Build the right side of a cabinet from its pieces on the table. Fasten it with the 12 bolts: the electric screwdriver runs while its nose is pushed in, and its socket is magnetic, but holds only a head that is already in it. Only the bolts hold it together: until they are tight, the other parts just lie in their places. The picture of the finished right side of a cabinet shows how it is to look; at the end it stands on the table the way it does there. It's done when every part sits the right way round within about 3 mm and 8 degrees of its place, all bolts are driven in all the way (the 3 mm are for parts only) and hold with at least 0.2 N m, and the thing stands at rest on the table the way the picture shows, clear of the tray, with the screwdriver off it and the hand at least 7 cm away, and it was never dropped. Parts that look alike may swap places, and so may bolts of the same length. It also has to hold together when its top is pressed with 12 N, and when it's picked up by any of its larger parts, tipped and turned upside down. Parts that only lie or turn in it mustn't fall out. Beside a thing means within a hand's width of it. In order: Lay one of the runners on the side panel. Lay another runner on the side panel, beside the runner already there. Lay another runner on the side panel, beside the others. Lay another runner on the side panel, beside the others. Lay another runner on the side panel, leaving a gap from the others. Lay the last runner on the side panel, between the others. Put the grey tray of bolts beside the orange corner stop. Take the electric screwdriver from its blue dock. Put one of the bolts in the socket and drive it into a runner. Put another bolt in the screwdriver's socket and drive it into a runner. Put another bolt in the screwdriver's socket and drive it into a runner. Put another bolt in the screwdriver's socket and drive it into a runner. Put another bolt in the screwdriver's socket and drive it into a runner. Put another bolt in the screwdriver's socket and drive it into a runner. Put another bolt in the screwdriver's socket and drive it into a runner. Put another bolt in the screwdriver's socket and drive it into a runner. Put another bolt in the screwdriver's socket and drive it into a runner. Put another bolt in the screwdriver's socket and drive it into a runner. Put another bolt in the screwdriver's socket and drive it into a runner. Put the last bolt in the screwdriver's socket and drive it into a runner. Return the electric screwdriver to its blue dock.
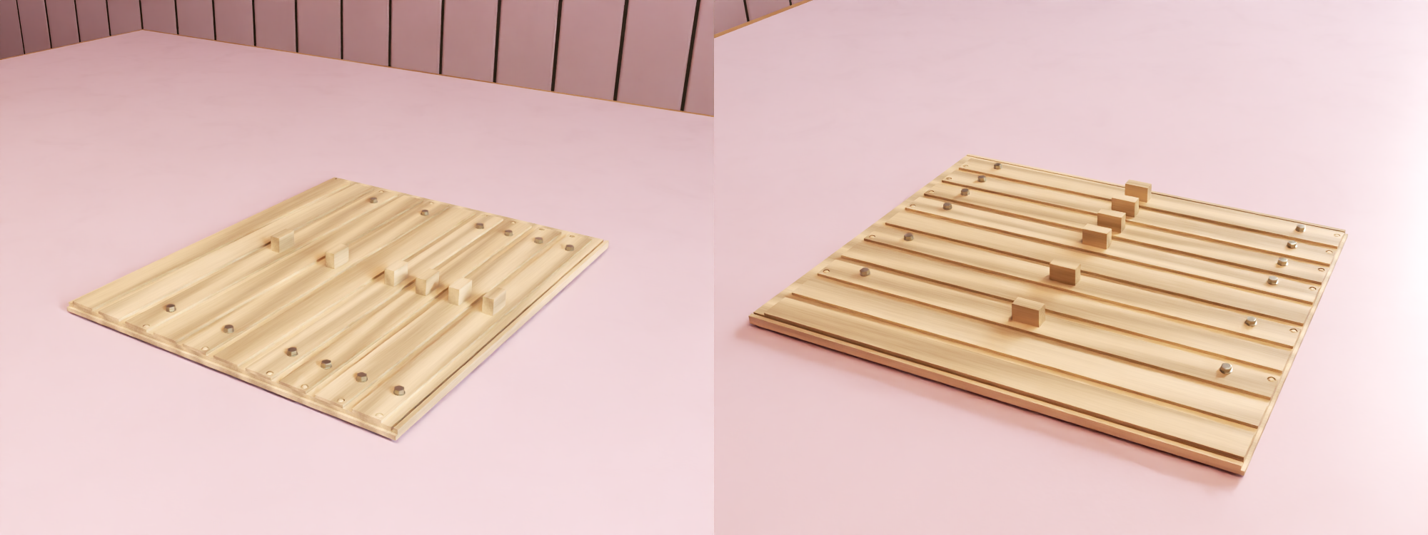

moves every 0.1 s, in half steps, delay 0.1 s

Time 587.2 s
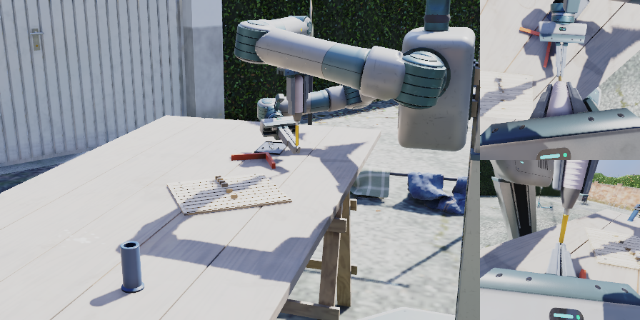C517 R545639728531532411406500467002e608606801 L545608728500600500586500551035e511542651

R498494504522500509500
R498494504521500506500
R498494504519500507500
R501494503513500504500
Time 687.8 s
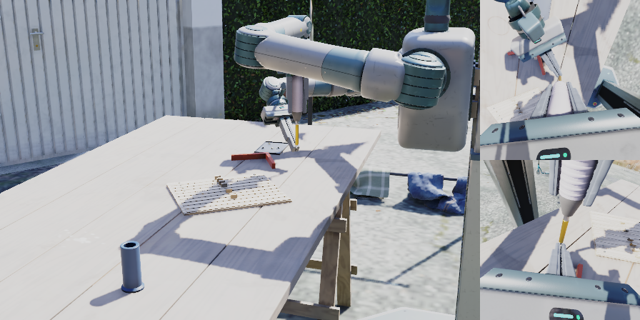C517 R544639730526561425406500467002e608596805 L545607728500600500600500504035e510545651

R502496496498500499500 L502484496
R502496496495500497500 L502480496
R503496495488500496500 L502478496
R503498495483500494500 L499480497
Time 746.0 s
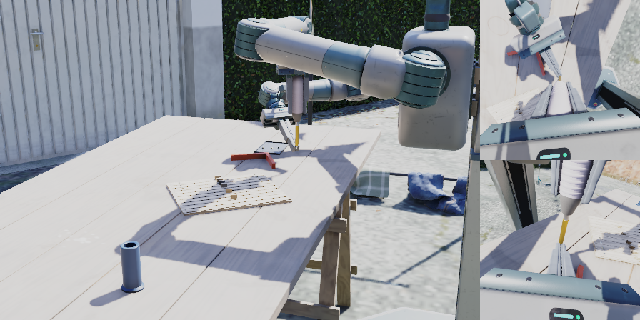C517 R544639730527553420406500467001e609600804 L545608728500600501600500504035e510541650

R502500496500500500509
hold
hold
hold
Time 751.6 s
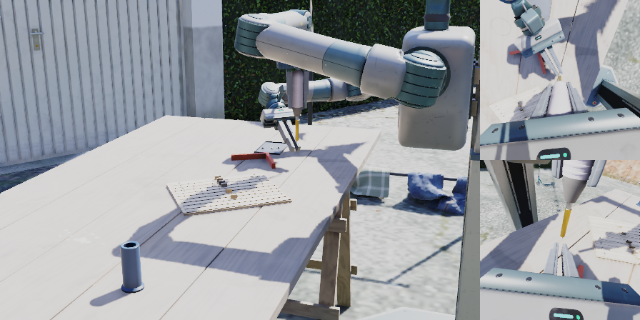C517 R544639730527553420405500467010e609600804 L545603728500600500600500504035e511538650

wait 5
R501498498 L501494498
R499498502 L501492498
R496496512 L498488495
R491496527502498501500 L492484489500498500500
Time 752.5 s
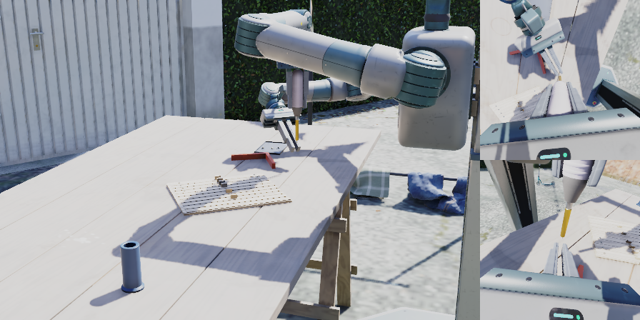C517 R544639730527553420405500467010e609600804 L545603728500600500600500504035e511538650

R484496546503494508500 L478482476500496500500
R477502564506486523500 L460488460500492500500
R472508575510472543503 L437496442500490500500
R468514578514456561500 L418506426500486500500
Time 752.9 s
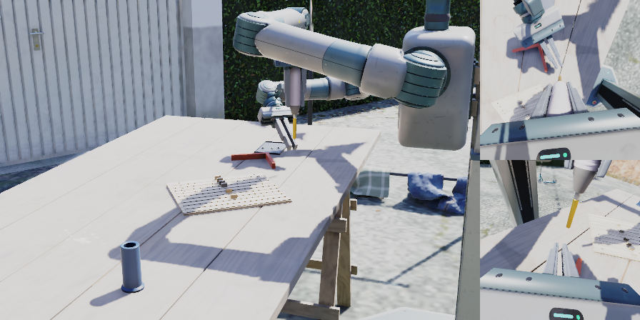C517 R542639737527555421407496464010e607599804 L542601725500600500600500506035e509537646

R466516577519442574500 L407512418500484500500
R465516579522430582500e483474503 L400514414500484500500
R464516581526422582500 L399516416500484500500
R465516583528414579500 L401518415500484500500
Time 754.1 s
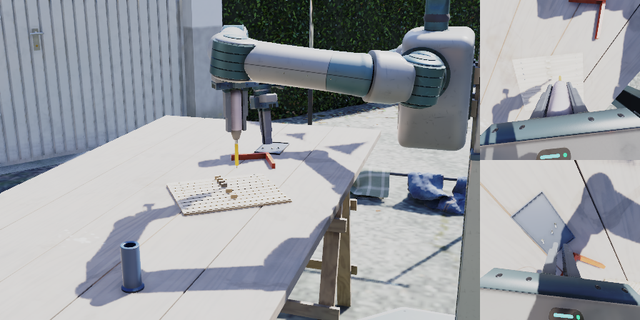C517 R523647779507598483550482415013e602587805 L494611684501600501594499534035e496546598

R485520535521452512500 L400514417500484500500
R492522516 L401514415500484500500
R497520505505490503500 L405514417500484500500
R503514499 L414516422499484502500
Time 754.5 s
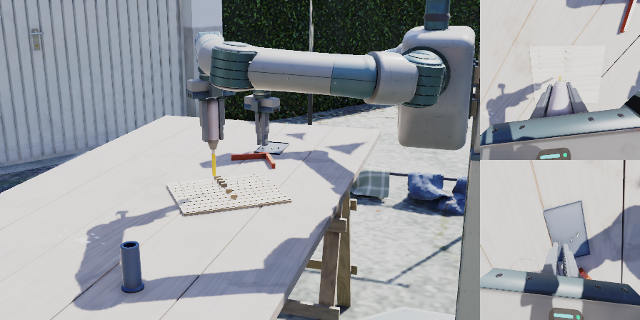C517 R519651786500600498576499435013e603586806 L477614670501600501590499543035e497549587

R506508496 L427516435499486502500
R510504494 L449518455
R511500492 L469516473499494502500
R512498488 L486514488
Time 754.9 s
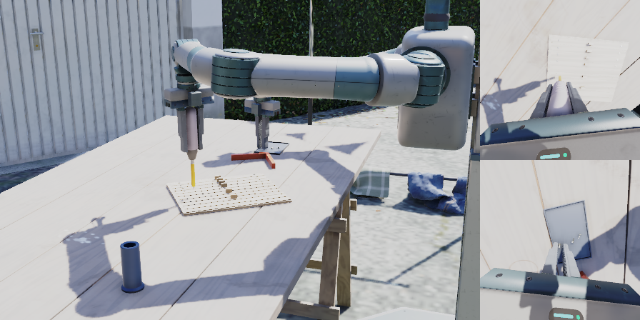C517 R519653786500600499577500436013e603587805 L464618658501600501587499550035e497552580

R514498489 L497508496
R511496492 L502504501
R506492496499506502500
R501488498496514507500
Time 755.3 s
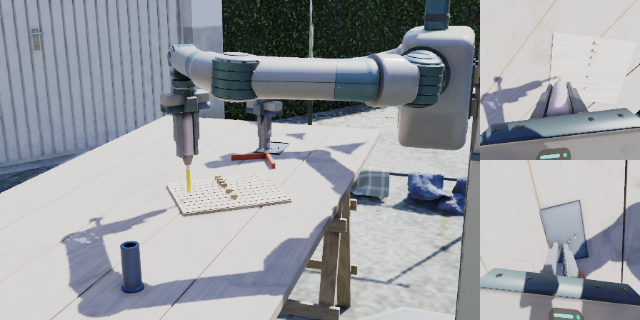C517 R521653785500600500577500436013e604588806 L462620657500600500586500551035e497553579

R496486500496530513495 L503496499
R491486500491546522500
R487488498487560527500
R487490500482568531500
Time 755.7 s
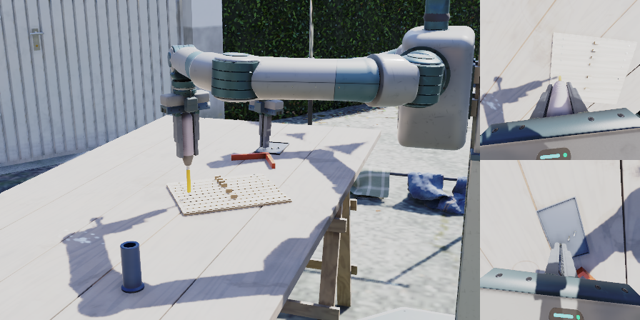C517 R520651785493600498567503426005e608588807 L462621657500600500586500551035e497553579

R485490499481566529500
R488492501483558525500
R492496498487542518500
R496498498490524511500
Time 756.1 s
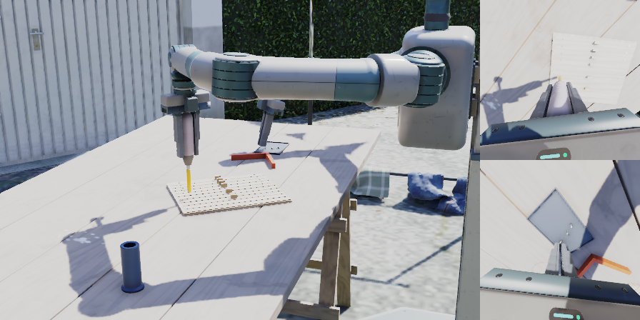C517 R518650785475597494534502406005e617591810 L462621657500600500586500551035e497553579

R499500497495512506500
hold
hold
hold
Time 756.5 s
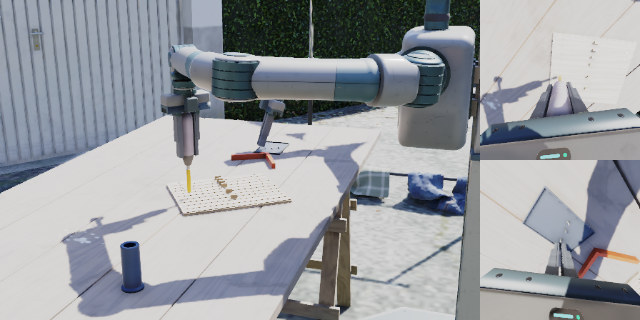C517 R517650785470595493522500403005e620592810 L462621657500600500586500551035e497553579

hold
hold
hold
hold
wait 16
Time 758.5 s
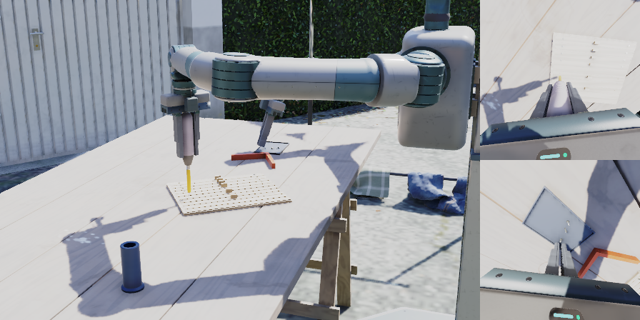C517 R517650785470595493522500403005e621592810 L462621657500600500586500551035e497553579

hold
hold
hold
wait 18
R500498500500504500500 L502496501
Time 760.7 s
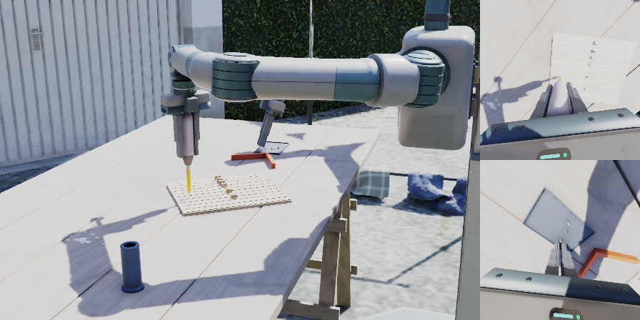C517 R517650785470595493522500403005e621592810 L462621657500600500586500551035e497553579

R500502500500512500500 L500498504
R502504501500518500500 L496502507
R503506499500524500500 L496508509
R503506499500520500500 L496510507
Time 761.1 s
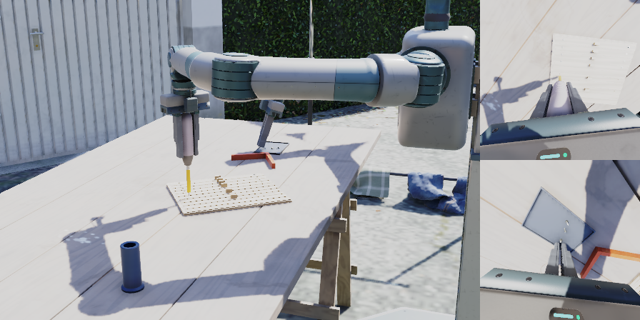C517 R517651785469595495516500401005e620593810 L461621658500600500586500551035e497554580

R503508499500514500500 L498510504
R503508499e496500500 L499508502
R503506499 L500506500e499502506
hold
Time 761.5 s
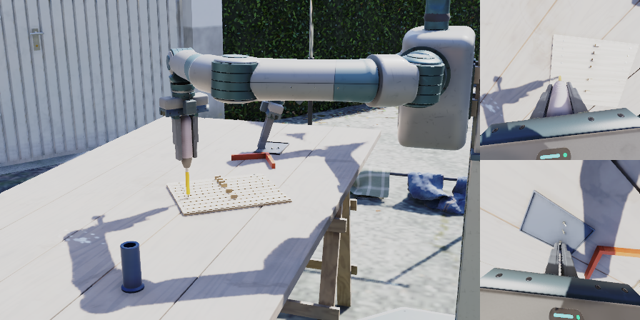C517 R517653785469595497508499400005e620593810 L461623659500600500586500551035e497555582

hold
hold
L501504498502500501500
hold
hold
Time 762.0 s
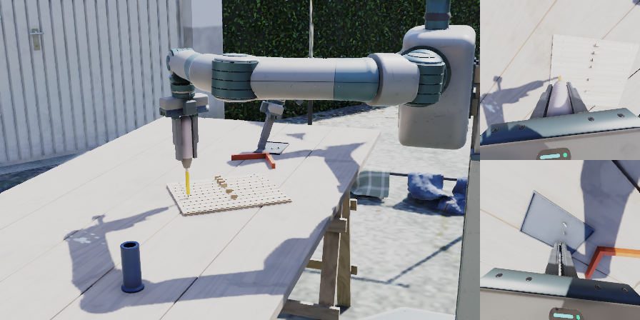C517 R517653785469595497508499400005e620592810 L461623659500600500586500551035e497554582

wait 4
L501500498
L499498497
L502496496
L504498496
R501498498 L505500498
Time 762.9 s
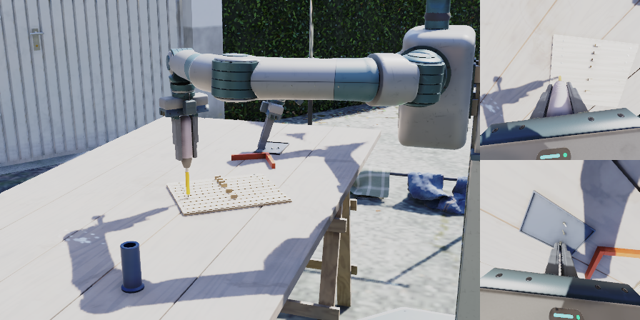C517 R517653785469595497508499400005e620592810 L461623659500600500586499551035e497554582

L505500503
L502500505
L499500506
L496500503
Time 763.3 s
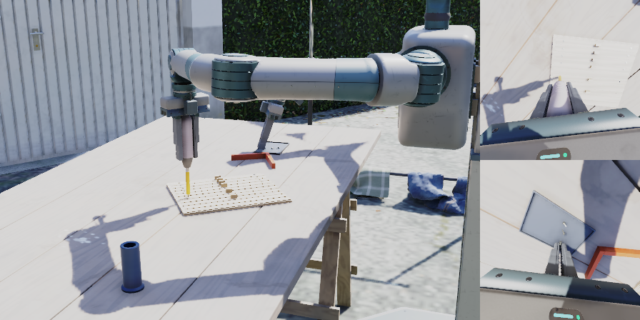C517 R517653785469595497508499400005e620592810 L461623659499600500586500551035e497554582

L495500497
L496500494
L499498493
L503494495
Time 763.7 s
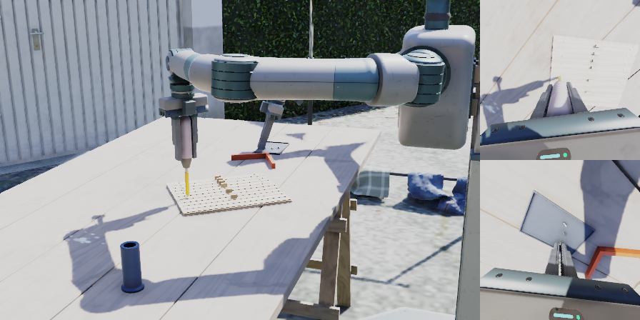C517 R517653785469595497508499400005e620592810 L460624659501600500586499551035e497555582

L506492496
L507494499
L506494501
L502496501
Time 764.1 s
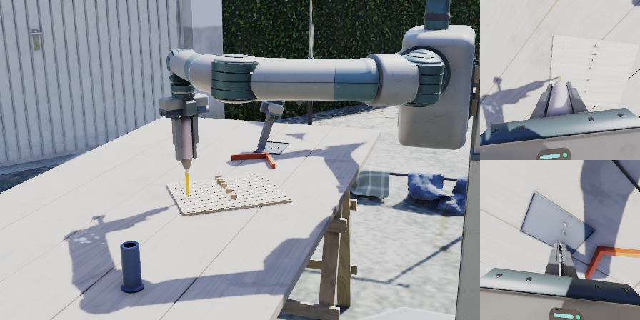C517 R517653785469595497508499400005e620592810 L461624659500600501586500551035e497554581

L499496502
L498496499
hold
L500496496
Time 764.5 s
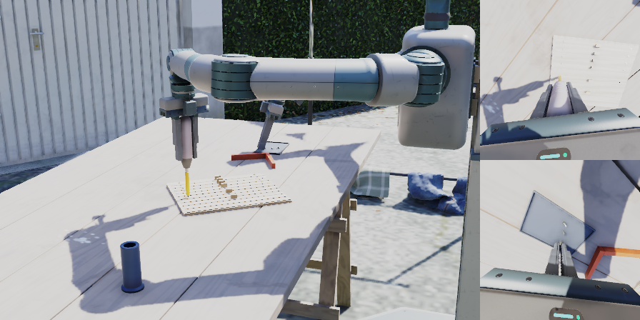C517 R517653785469595497508499400005e620592810 L461624659500600500586500551035e497554582

L503494495
L504496497
hold
L503498499
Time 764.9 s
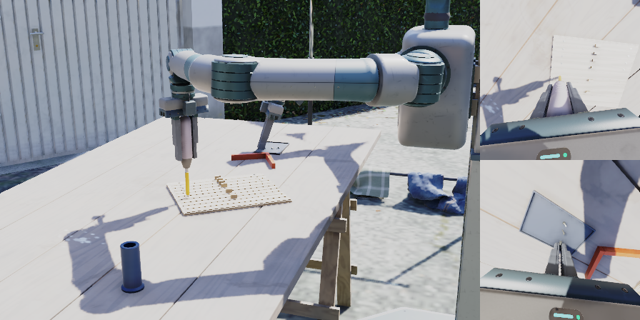C517 R517653785469595497508499400005e620592810 L461624659500600501586499551035e497555581

hold
hold
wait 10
R501498498 L501500498
L500504500
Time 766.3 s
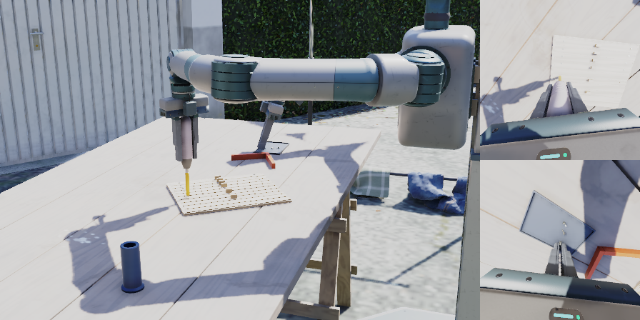C517 R517653785469595497508499400005e620592810 L461624659500600501586500551035e497555582

R499498497 L500508500
L501508498
L502512496
R500500500 L503512495
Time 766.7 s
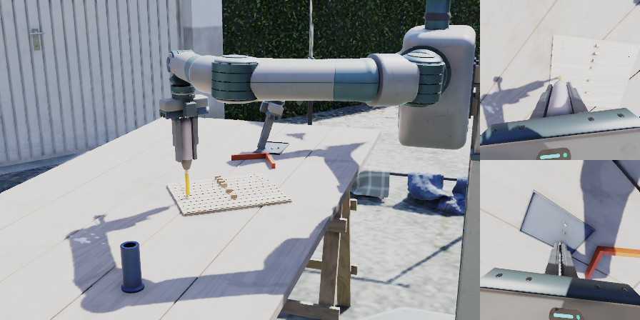C517 R517653785469595497508499400005e620593810 L461625659500600500586500551035e497555582

R500502500 L504510496
R500502500502500501504 L504508497
R501502498502500501504 L503508499
L500508500
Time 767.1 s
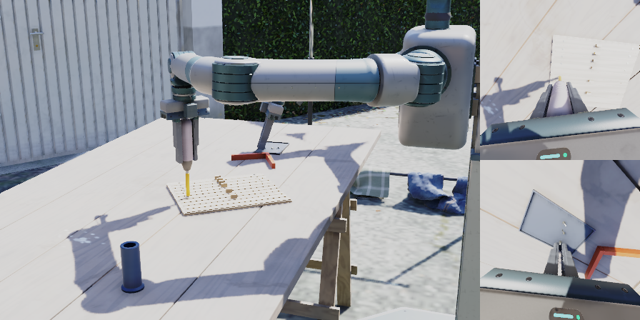C517 R517653785469595497508500400008e620593810 L461625659499600501586500551035e497556581

R500502500500500500500 L501508498
hold
L502508496
R500502500500500500503
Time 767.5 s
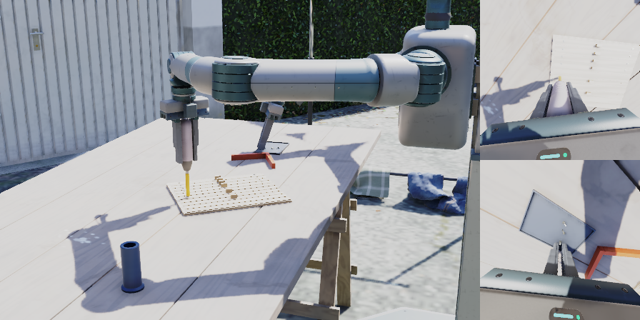C517 R517653785469595497508500400008e620593810 L461625659500600501586500551035e497556582

R500502500500500500492
hold
R501502498
hold
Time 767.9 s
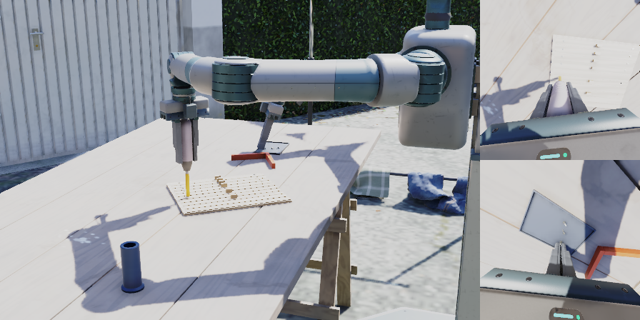C517 R517653785469595497508499400002e620593810 L461626659500600501586500551035e497556582

hold
hold
hold
hold
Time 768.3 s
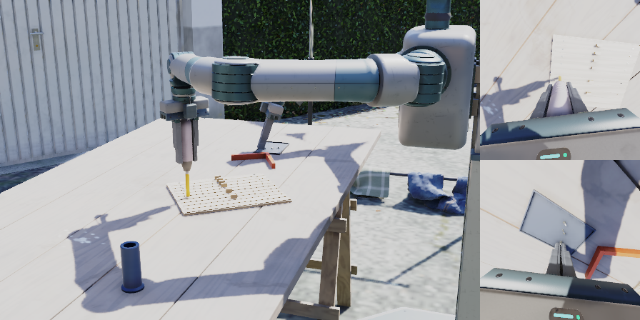C517 R517653785469595497508500400002e620593810 L461626659500600501586500551035e497556582

hold
L499508497
hold
hold
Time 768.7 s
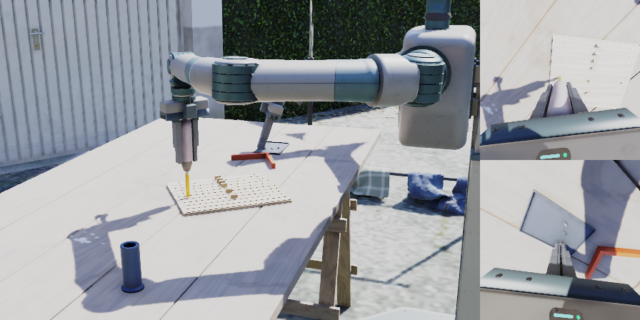C517 R517653785469595497508500400002e620593810 L461626659500600501586500551035e497556582

hold
L502506496
hold
R501500498
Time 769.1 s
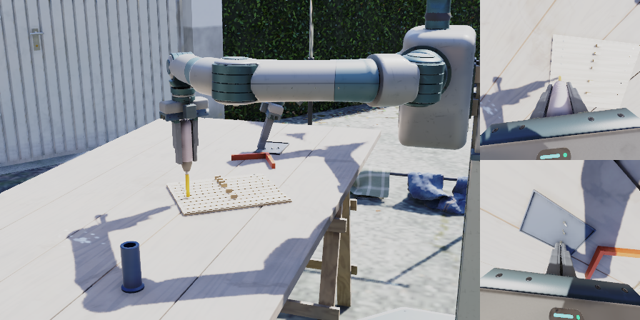C517 R517653785469595497508500400002e620593810 L461626659500600501586500551035e497556582

R501498498 L500508496
R501494498
R501488498
R501482498
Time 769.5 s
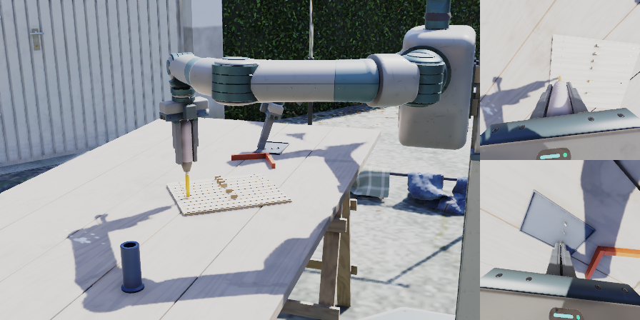C517 R517653785469595497508500400002e620593810 L461626659500600501586499551035e497556582

R499480497
R499484497
R499488497
hold
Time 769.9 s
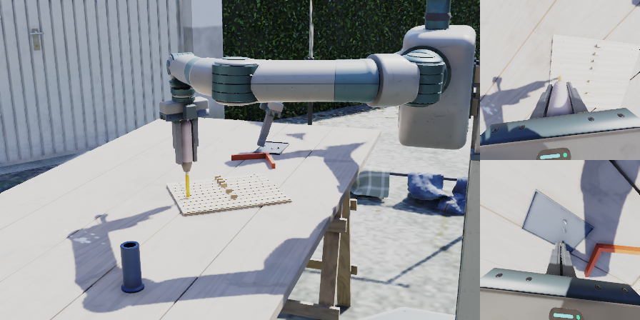C517 R517650785469595497508500400002e620592810 L461626659500600501586499551035e497556582

hold
hold
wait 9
R501494498 L502504496
R503486499 L502502496
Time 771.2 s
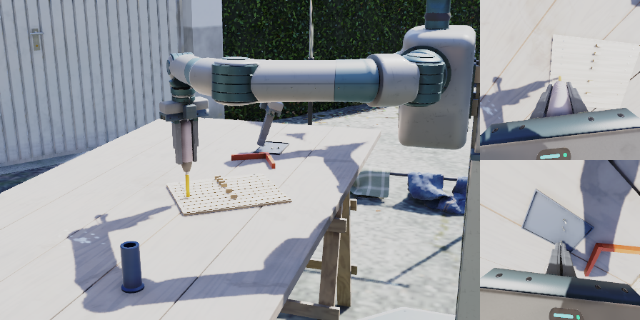C517 R517650785469595497508500400002e620591810 L461626659500600501586499551035e497556582

R503478495496502498500 L504500497496500503500
R507470486487508494500 L506500501495500506500
R513470469475518488500 L513500506488500514500
R525476450457530479500 L522502513481500524500
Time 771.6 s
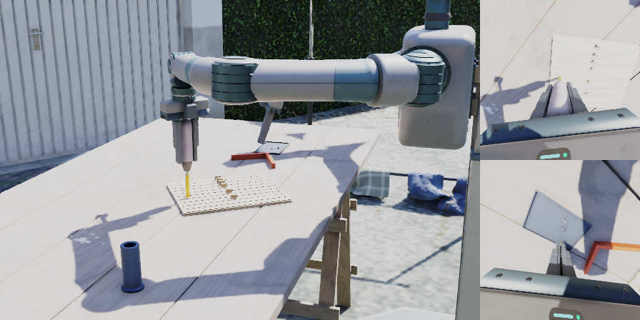C517 R518647785470595496506497400002e620590810 L461626660499600500586501551035e497556582

R533484434442542469500 L530504520475500532500
R538492423434548458500 L533508523471500535500
R539494417431550450500 L533510523470500534500
R542492411433550442500 L532512520472500533500e498486584
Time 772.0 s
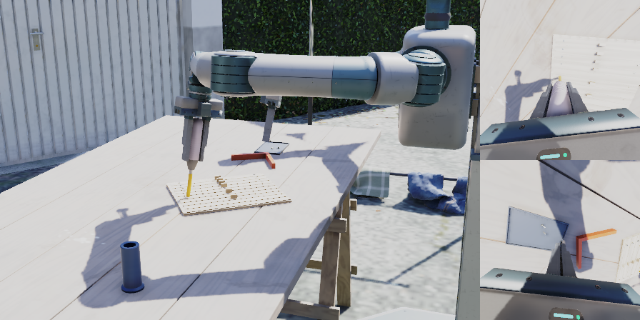C517 R522644775481594473483470406002e618591810 L465626663483598487584522550035e496552589

R542490411435548437500 L530510517477500529500
R544486410440546432500 L523504512483500521500
R543486414443542425500 L520494510490500511500
R544486417448536421500 L523478512
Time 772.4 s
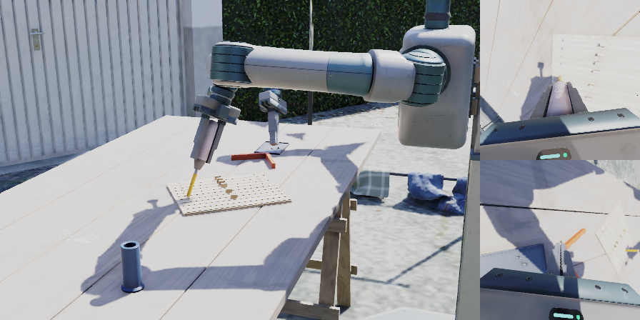C517 R529643761501581441444452433002e613596807 L470628667465590472578544544035e496550602

R542484420450530417500 L536464522501500498500
R541482422455524415500e461538471 L554458540505500494500
R538482423460520418500 L575460560509500491500e508484542
R536484424470512429500 L593462573511500487500
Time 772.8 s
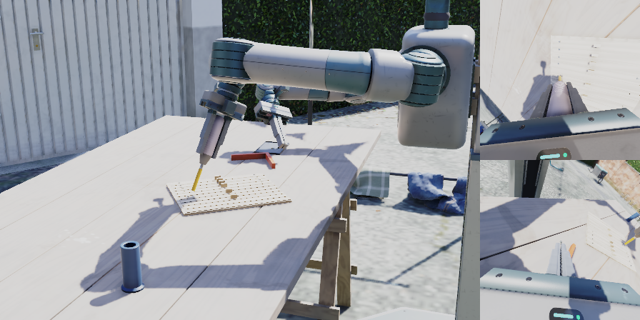C517 R537641747520555419413471459002e608602802 L475624670465589472578544544035e496548606

R533488425477508446500 L602462582512500486500
R533490429486504469500 L607464582512500484500
R528494438492502485500 L607466582512500484500
R519496453 L607466582512500484500
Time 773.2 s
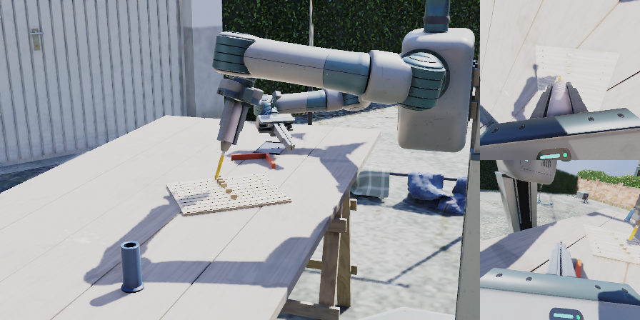C517 R542639735531533411406498467002e606608799 L491618684472593478581535546035e498545616

R512498468 L608466585513500482500
L608466585513500482500
R504498491 L607466582515500483500
L608466580514500485500
